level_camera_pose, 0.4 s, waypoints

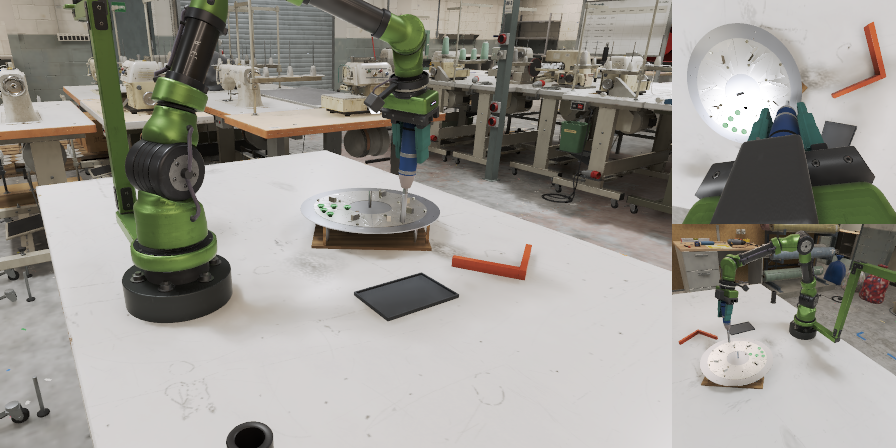R 149 204 937, 13 96 24, 76 6 -64, 37. Camera 401, 0 35 94, 100 -1 0
R537551484513596524576506436037

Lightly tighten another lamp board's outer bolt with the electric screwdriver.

R536551485517596521577500436000
